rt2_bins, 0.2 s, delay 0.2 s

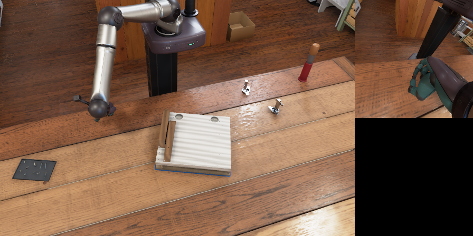R 335 -414 35, -19 -29 -94, -83 56 0, 6, tips 18 32 106, 18 61 108, 6 45 62, -10 43 56, -22 42 51. Base. Camera 1364 -379 1087, -64 21 -74, 30 95 1

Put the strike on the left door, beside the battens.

0 139 134 135 127 129 156 255 128 128 128 128 128 128 128 128 128 128 128 128 128 128 128 128 128 128
